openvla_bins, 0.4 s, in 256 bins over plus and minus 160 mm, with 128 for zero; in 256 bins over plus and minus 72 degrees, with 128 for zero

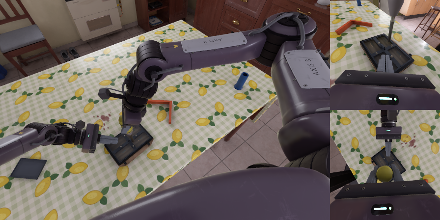R -145 53 564, -41 57 71, -18 -81 56, 37. L -219 134 691, 88 20 43, 9 82 -56, 1. Base. Head -20 55. Camera 683, 0 -57 -82

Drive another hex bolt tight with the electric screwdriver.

125 137 122 128 128 128 0 128 128 128 128 128 128 12 128 128 128 128 128
